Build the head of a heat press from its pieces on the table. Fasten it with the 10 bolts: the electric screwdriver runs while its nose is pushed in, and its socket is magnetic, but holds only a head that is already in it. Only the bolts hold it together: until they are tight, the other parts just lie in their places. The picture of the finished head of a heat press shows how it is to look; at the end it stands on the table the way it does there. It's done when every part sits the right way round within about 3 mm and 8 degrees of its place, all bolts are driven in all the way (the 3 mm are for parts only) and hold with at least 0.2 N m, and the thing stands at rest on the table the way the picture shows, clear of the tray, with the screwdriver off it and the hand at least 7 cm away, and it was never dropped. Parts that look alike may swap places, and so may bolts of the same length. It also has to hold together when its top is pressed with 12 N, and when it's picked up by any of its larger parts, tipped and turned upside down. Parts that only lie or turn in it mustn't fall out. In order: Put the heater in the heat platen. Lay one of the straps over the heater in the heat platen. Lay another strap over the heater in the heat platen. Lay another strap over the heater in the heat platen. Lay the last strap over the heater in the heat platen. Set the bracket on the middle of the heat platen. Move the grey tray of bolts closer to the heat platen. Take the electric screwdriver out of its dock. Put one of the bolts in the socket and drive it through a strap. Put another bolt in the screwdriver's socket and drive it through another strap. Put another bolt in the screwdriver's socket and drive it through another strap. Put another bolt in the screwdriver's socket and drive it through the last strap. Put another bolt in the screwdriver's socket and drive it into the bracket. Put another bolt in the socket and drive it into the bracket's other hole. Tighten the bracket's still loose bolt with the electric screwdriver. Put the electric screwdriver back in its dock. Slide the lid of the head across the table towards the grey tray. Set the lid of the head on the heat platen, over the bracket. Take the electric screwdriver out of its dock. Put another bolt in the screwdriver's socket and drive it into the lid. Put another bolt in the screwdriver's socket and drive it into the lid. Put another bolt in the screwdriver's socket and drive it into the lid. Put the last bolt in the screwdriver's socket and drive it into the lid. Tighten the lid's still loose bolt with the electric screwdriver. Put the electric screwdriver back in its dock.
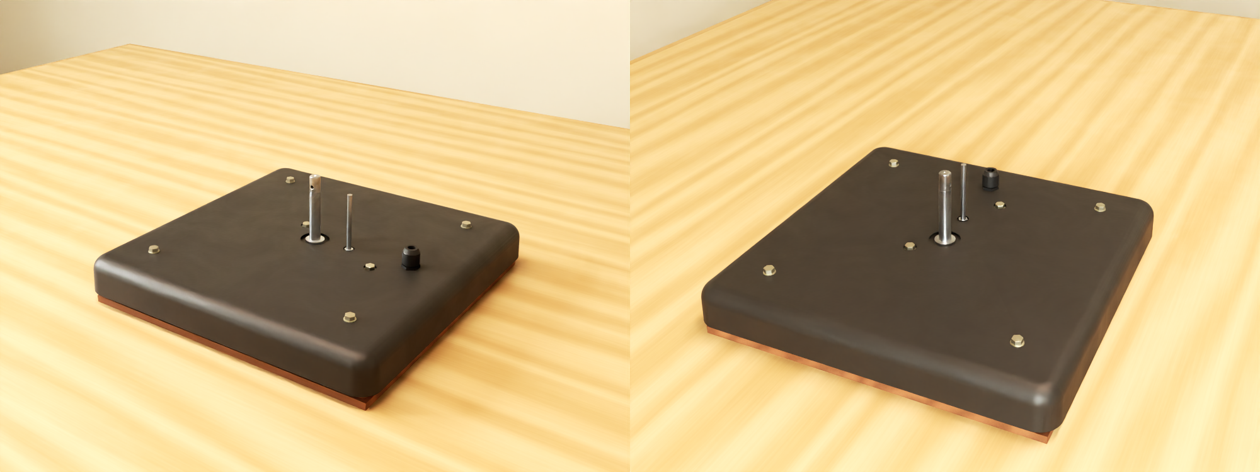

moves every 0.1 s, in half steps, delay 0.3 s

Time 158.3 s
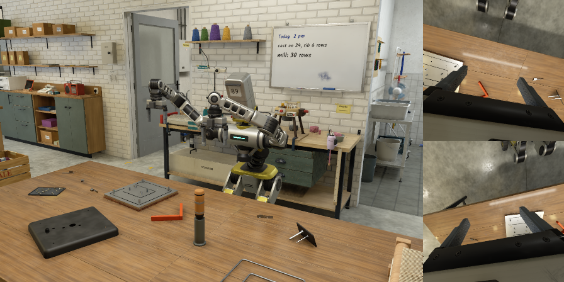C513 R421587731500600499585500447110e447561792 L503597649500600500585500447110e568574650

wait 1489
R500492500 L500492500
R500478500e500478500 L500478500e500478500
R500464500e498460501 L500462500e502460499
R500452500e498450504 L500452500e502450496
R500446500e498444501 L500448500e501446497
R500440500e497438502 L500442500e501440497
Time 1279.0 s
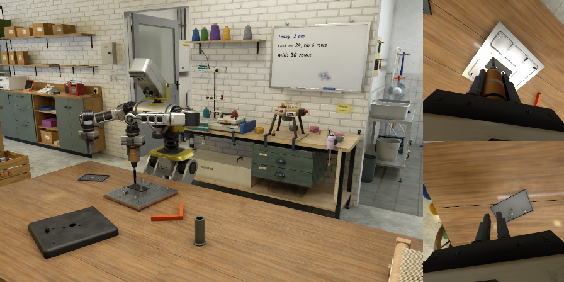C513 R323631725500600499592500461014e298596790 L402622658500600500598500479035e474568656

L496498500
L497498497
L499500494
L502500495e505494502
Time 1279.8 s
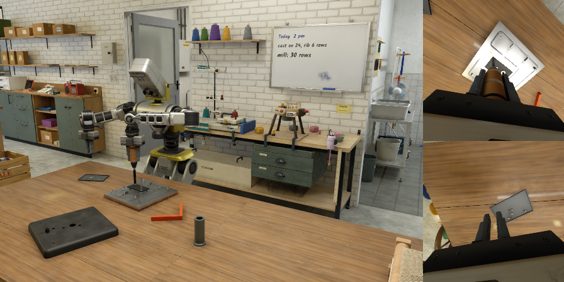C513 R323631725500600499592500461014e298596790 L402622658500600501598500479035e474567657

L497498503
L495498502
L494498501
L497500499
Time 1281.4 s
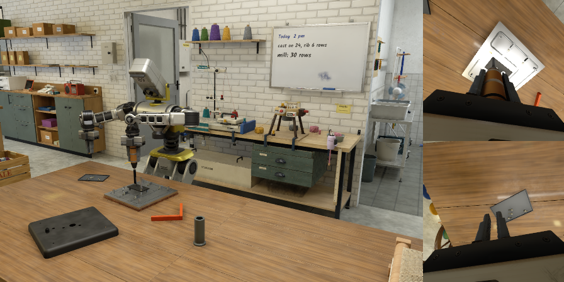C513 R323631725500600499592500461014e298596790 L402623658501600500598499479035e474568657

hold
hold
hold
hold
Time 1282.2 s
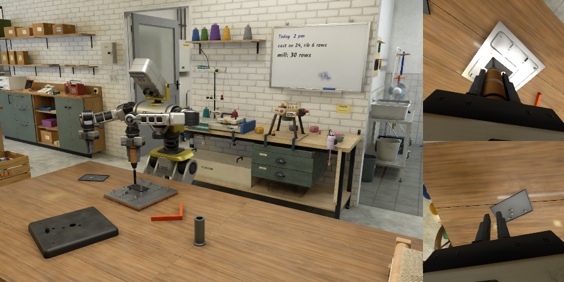C513 R323631725500600499592500461014e298596790 L402623658501600500598499479035e474568657

hold
hold
L499508498
hold
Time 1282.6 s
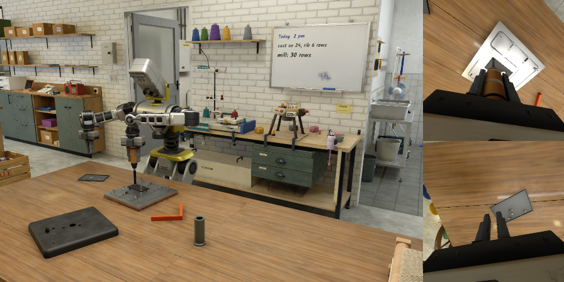C513 R323631725500600499592500461014e298596790 L402623658501600500598499479035e474568657

hold
hold
L500508500
hold
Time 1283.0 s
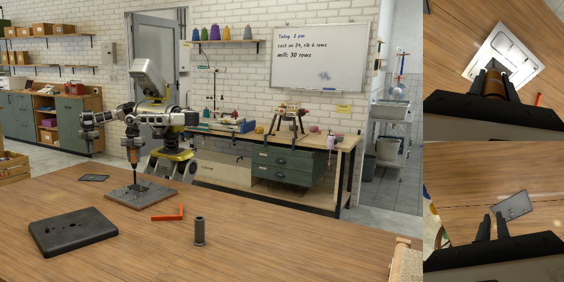C513 R323631725500600499592500461014e298596790 L402624658501600500598499479035e474568657

hold
hold
hold
hold
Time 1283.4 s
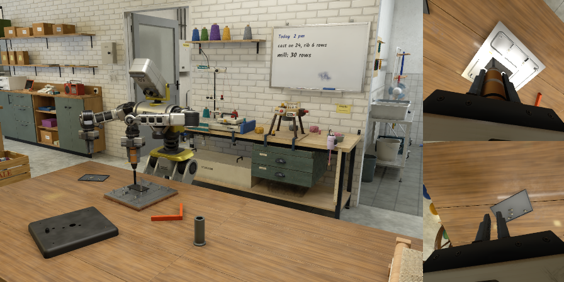C513 R323631725500600499592500461014e298596790 L402624658501600500598499479035e474568656

hold
hold
hold
hold
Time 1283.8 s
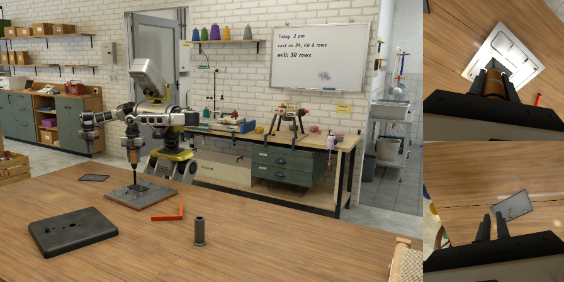C513 R323631725500600499592500461014e298596790 L402624658501600500598500480035e474568656

hold
hold
hold
L500506500
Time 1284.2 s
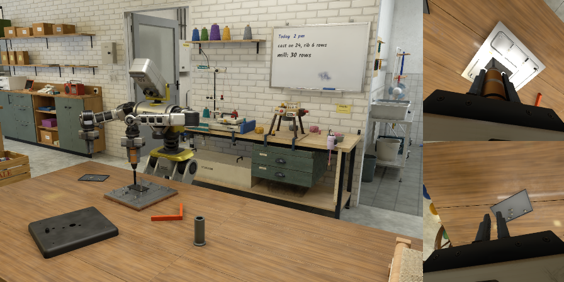C513 R323631725500600499592500461014e298596790 L402624658501600500598499480035e474568657

hold
hold
hold
hold
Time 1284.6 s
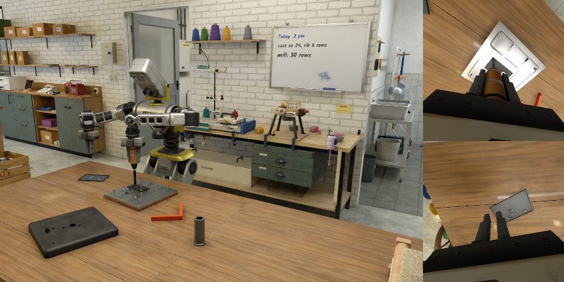C513 R323631725500600499592500461014e298596790 L402624658501600500598499479035e474568657

hold
hold
hold
hold
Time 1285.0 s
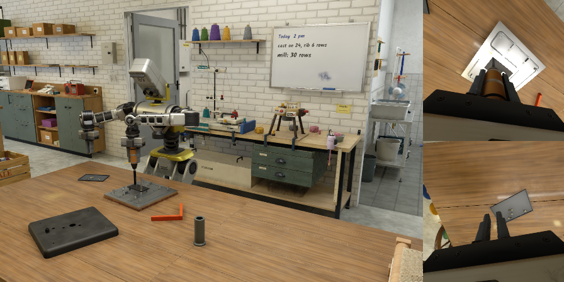C513 R323631725500600499592500461014e298596790 L402624658501600500598499479035e474568657

hold
hold
hold
hold
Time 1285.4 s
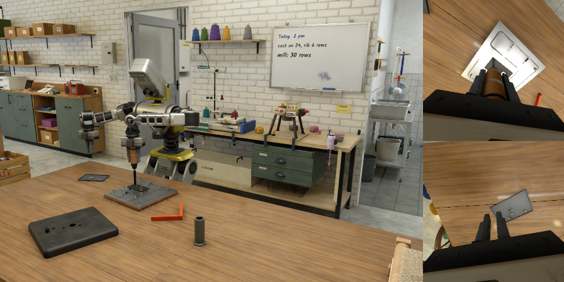C513 R323631725500600499592500461014e298596790 L402624658501600500598499479035e474568657

hold
hold
hold
hold
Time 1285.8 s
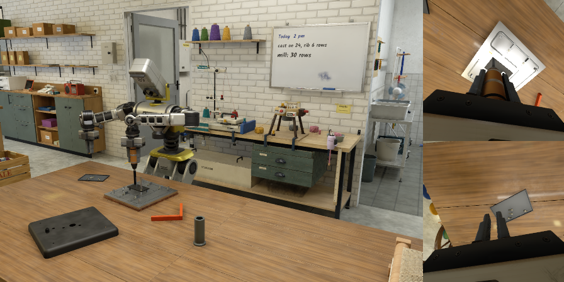C513 R323631725500600499592500461014e298596790 L402624658501600500598499479035e474568657

hold
hold
hold
L500500500
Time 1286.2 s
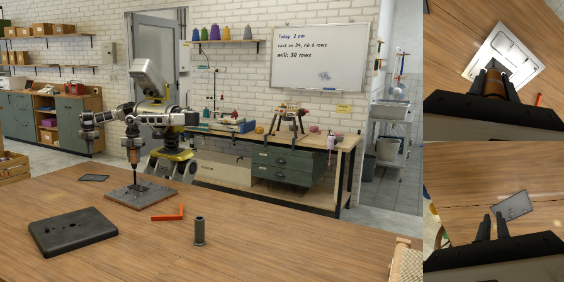C513 R323631725500600499592500461014e298596790 L402624658501600500598499479035e474568657

L500488500
L499474498
L499456494
L492460473
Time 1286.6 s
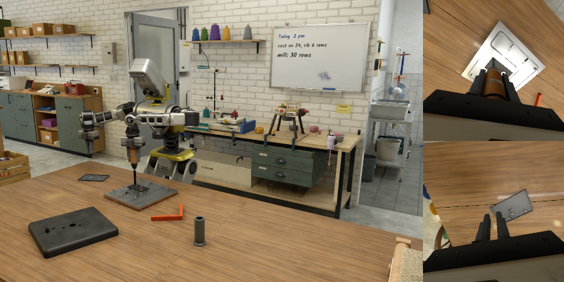C513 R323631725500600499592500461014e298596790 L402623658501600500598499479035e474568657

L483480442
L481492419
L487494412e475496498
L507494422
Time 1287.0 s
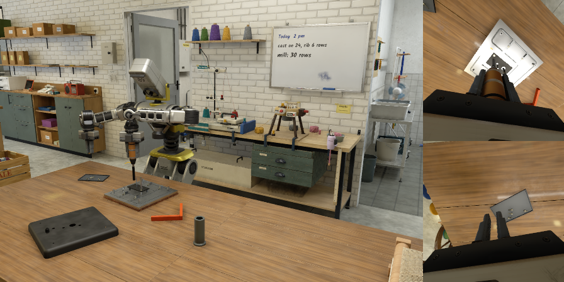C513 R323631725500600499592500461014e298596790 L401616654500600500598500479035e474566657

L538496444
L563498474
L570498510
L557506525
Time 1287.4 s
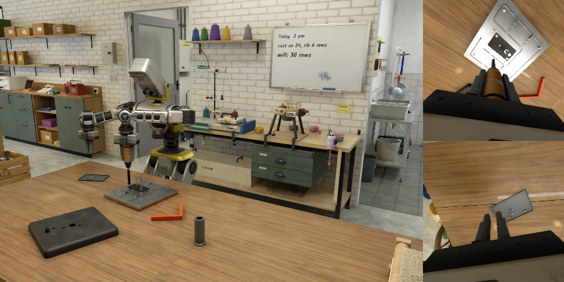C513 R323631725500600499592500461014e298596790 L400616638500600500598500479035e469566656

R500500500 L530520518
L509524505
hold
L500500500
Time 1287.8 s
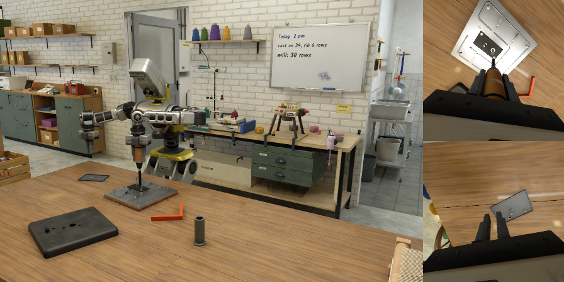C513 R323631725500600499592500461014e298596790 L414617637500600499598500479035e482567658

hold
hold
hold
hold
hold
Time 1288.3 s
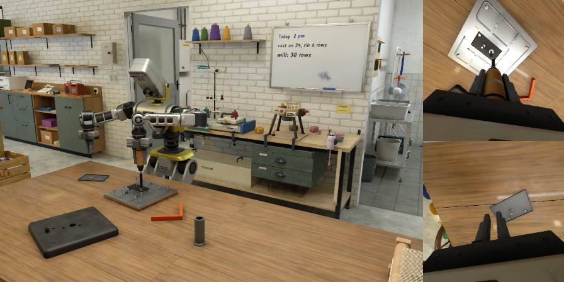C513 R323631725500600499592500461014e298596790 L414620638500600500598500479035e483569658

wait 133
L500500500
L500504500
L498506501
L499506503
L499504503
L498504501
L500504500
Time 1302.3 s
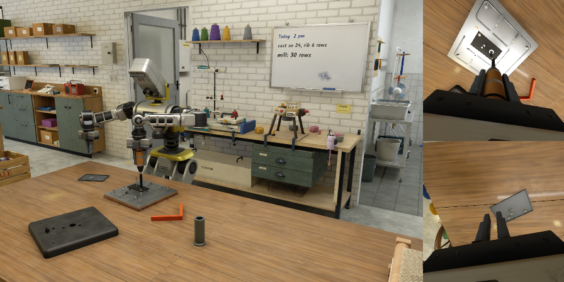C513 R323631725500600499592500461014e298596790 L414621637500600500598500479035e483569658

L500506500e500496500
L500506500
L500508500
L499510498
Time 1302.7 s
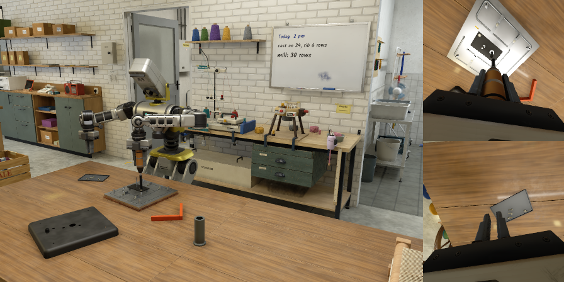C513 R323631725500600499592500461014e298596790 L414622638500600500598500479035e483570658

L499512498
hold
hold
L501508502
